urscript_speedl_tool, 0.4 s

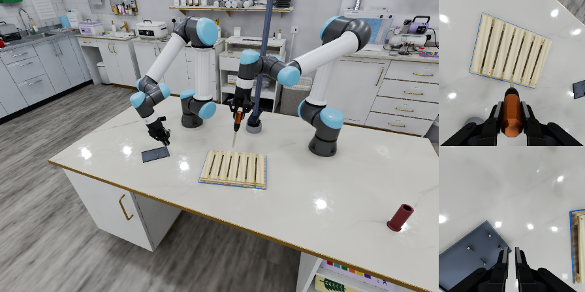R -316 723 1011, 31 95 4, 92 -29 -26, 10. L 82 548 978, -14 99 -3, -98 -14 -12, 29. Camera 805, -2 60 80, 100 3 0

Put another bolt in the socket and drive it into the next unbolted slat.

speedl(in_tool([-0.018, -0.123, 0.002, 0.58, -0.06, -1.14]), a=5) # right
rq_move(225) # right
speedl(in_tool([0.042, -0.095, 0.034, 0.27, -0.01, -0.01]), a=5) # left
rq_move(225) # left
